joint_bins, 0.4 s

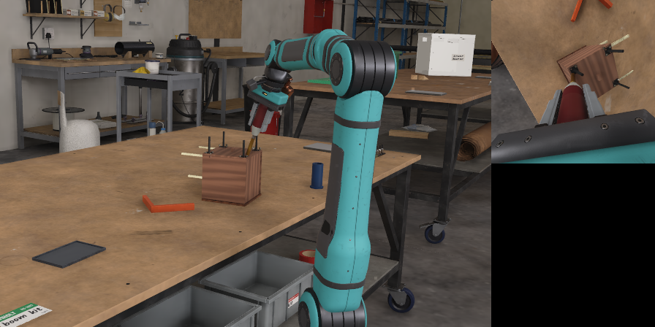R joints 43 -11 106 13 70 45, 482 -335 257, 34 -3 -94, 94 -1 34, 35. Base. Camera -501 1337 555, 51 -83 -21, -85 -53 3

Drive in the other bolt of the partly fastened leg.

120 136 117 114 144 104 0 128 128 128
